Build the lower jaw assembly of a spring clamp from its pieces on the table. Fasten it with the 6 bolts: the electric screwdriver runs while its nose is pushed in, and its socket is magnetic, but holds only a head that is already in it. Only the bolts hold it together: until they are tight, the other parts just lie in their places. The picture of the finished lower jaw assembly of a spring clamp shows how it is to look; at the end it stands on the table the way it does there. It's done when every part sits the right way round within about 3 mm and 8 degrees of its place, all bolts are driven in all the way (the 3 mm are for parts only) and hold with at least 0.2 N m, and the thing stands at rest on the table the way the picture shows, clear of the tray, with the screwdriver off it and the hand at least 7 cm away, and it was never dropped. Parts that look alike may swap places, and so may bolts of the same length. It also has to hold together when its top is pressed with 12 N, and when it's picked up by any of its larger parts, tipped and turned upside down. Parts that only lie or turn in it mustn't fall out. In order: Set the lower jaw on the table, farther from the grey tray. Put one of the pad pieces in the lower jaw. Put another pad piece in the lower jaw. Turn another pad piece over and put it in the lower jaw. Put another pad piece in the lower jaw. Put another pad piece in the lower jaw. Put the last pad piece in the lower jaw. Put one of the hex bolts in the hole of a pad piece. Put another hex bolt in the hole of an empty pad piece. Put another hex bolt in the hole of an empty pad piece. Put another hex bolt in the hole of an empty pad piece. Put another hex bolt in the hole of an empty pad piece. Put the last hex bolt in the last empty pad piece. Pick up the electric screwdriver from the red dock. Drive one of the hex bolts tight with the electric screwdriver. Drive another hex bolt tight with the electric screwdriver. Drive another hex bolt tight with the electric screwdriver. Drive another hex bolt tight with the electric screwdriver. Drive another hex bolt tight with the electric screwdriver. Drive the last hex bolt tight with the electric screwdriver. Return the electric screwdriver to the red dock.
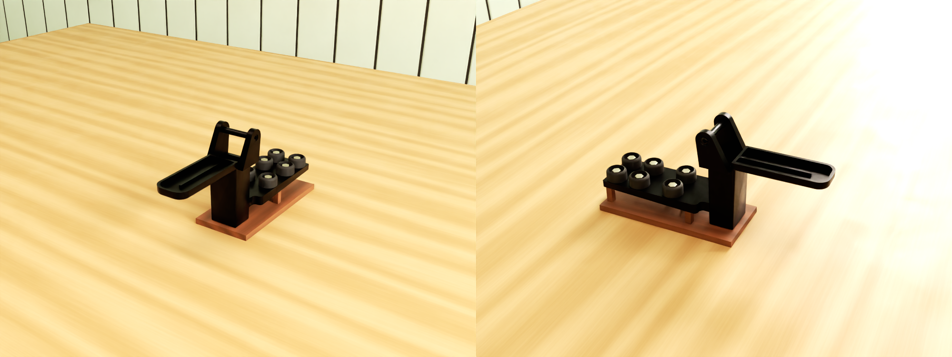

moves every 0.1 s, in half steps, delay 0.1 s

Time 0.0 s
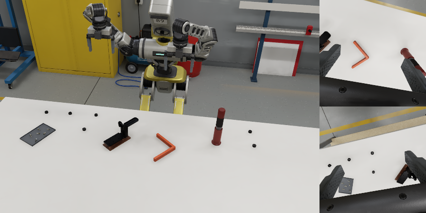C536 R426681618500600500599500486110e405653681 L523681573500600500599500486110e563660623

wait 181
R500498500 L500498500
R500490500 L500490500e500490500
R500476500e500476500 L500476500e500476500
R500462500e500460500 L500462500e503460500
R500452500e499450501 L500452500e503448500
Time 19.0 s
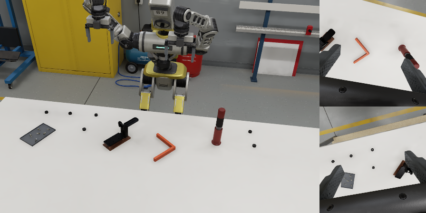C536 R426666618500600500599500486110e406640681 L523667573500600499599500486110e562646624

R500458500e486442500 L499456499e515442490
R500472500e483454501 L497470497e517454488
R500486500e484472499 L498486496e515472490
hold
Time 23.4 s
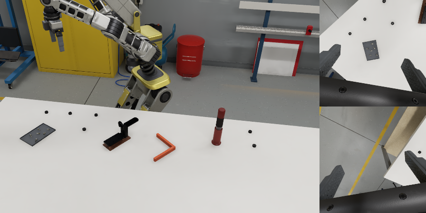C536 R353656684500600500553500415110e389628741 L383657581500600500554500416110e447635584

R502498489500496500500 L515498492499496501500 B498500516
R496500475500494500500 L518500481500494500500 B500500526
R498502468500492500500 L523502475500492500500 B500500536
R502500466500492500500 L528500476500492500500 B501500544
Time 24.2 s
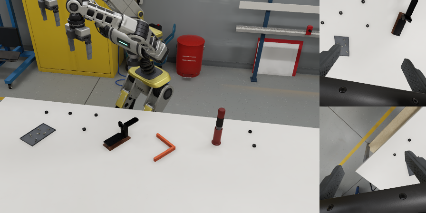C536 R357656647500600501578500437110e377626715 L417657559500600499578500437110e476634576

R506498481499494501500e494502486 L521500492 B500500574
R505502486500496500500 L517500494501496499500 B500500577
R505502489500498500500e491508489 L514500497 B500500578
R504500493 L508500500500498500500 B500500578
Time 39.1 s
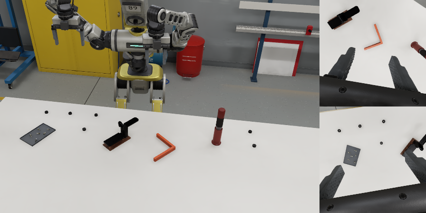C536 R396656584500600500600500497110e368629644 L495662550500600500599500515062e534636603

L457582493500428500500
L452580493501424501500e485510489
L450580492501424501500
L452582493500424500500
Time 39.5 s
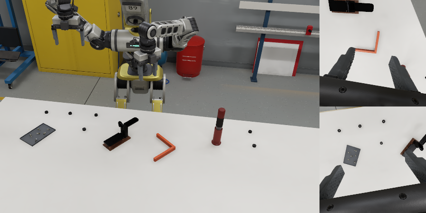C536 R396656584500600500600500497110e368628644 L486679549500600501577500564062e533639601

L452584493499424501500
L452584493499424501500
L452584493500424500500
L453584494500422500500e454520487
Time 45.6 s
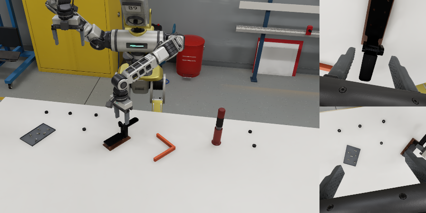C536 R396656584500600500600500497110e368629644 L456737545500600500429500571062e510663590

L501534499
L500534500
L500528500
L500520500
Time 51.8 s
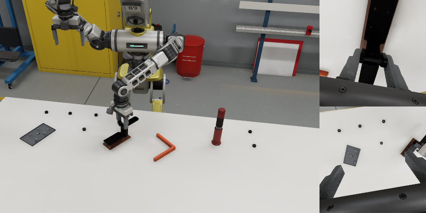C536 R396656584500600500600500497110e368629644 L457745545500600500429500570041e510667589

L533478517500522500500
L552486527500532500500
L568492533500538500500
L572496537500542500500
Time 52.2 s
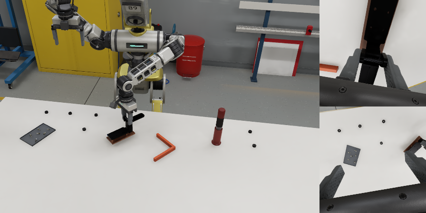C536 R396656584500600500600500497110e368629644 L464740549501600500441500581041e519661589

L569500537500542500500
L559506531501536499500
L546512521501528499500
L530518512500516500500
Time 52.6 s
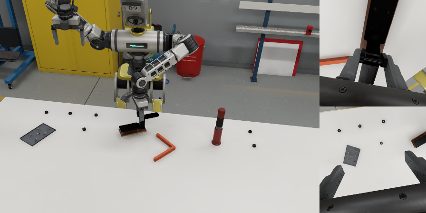C536 R396656584500600500600500497110e368629644 L479741556501600500469501595041e535657591

L514520505500508500500
L504516501
L500510500
hold
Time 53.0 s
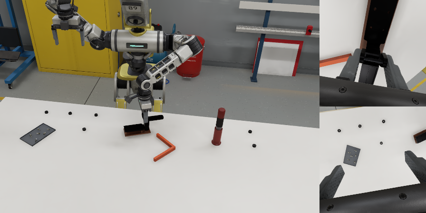C536 R396656584500600500600500497110e368629644 L483745558501600500477500597041e539658591

hold
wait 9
L500500500
L501502499
L501504499
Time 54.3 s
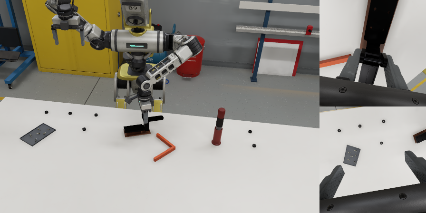C536 R396656584500600500600500497110e368629644 L483745558501600500477501597041e538658591

L500506500
L499506501
L499504501
hold
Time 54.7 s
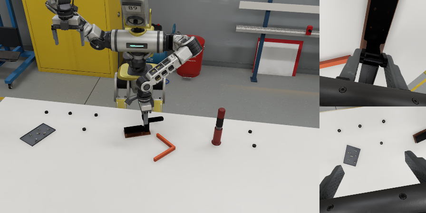C536 R396656584500600500600500497110e368629644 L483747558501600500477501597041e538659591

hold
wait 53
L500502500500500500521
hold
hold
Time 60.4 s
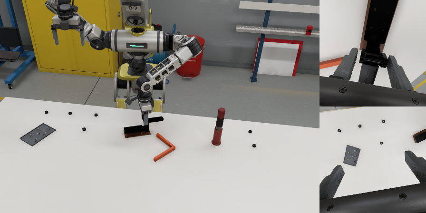C536 R396656584500600500600500497110e368629644 L483747558501600500477500597062e539659591

hold
L500498500
L500490500
L500480500
L503468500
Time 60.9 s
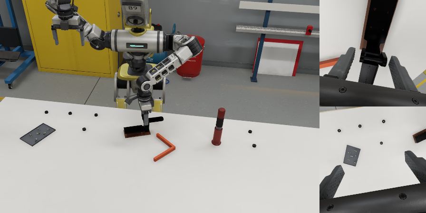C536 R396656584500600500600500497110e368629644 L483746558501600500477500597062e539659591

L510458501502498504500
L526452510503496511500
L543452518508496518500
L564462525511494524500e599496543
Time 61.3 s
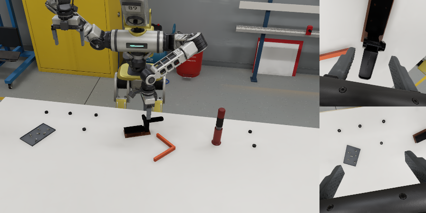C536 R396656584500600500600500497110e368629644 L487736560495600501475498597062e545655594

L579470527511492529500
L587478530510490534500
L591484528508486535470
L594488525507486534500
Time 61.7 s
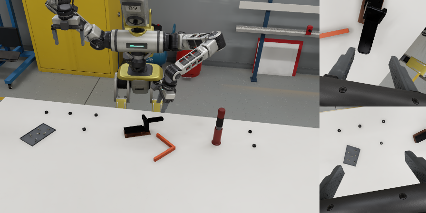C536 R396656584500600500600500497110e368629644 L505730565471596507471484594059e570658606

L597492522504484531500e587548592
L597498519502482530500
L595502512500482530500
L596504502498480528500
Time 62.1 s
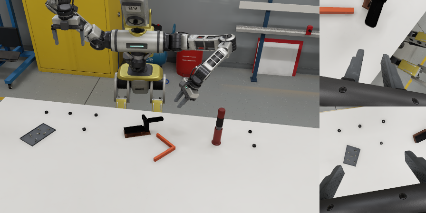C536 R396656584500600500600500497110e368629644 L527728570448585504464474590032e590669626

L596506494498478526500
L597508487495476523500
L594512481492474520500
L588518476491474519500
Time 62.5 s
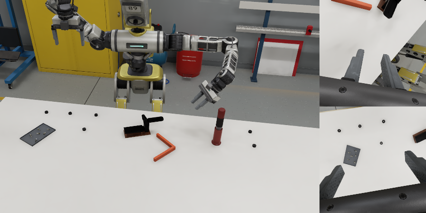C536 R396656584500600500600500497110e368629644 L548730568432573491455469583032e598680642

L584524469491472516500
L584524463489470512500
L584522460488468510500
L585522456488468507500
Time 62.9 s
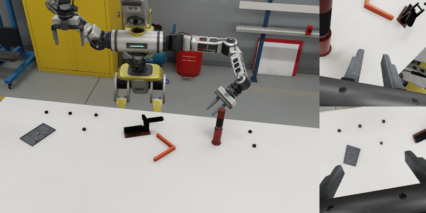C536 R396656584500600500600500497110e368629644 L567734561429563470441469574032e599684647

L585524453487468505500
L581524455486466500500
L579524456487464496500
L579528454487464493500
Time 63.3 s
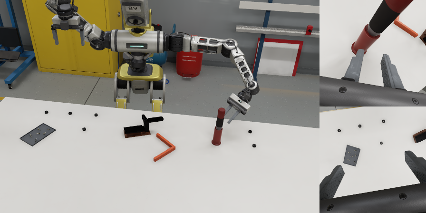C536 R396656584500600500600500497110e368629644 L586740551438557447425474560032e598685645

L580532452487464491500
L581532455488462489500
L578530458488462486500
L575534458490464482500
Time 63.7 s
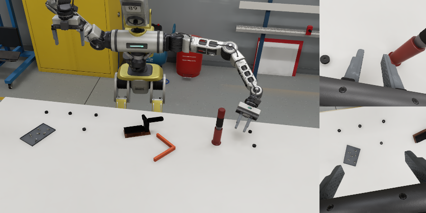C536 R396656584500600500600500497110e368629644 L603746540459555427409484539032e597687640

L571536459491468483500
L560538468494474486500
L542538479497480489500
L522536488497488492500
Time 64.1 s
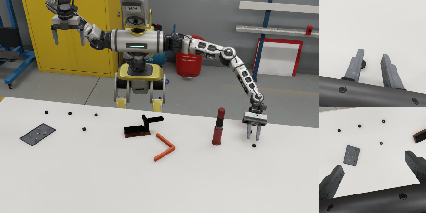C536 R396656584500600500600500497110e368629644 L618754533483553417402497518032e595691634

L510534495498494496500
L504528498
L500518500
L500512500
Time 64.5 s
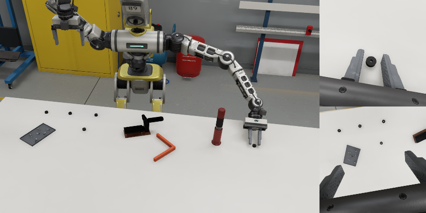C536 R396656584500600500600500497110e368629644 L620761532488553416401500514032e593696630

L500506500
hold
hold
hold
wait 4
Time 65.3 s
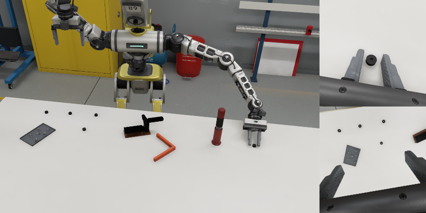C536 R396656584500600500600500497110e368629644 L620762532488553416401500514032e592697630

hold
L500502500
hold
L500500500
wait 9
L500500500500500500477
hold
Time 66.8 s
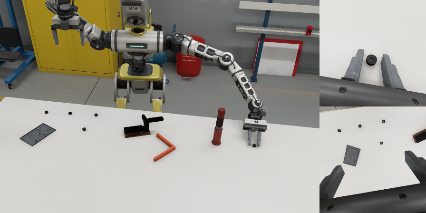C536 R396656584500600500600500497110e368629644 L620762532488553416401500514032e592697630

hold
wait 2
L500498500
L499492501
L495486509
